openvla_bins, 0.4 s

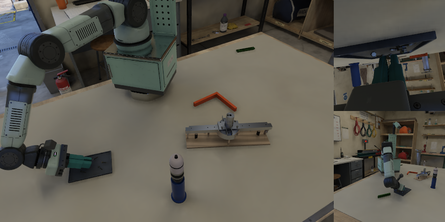R -278 181 781, 86 22 47, -23 -65 72, 6. Camera 670, -7 -73 -68

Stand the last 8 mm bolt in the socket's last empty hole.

158 116 114 117 85 114 0
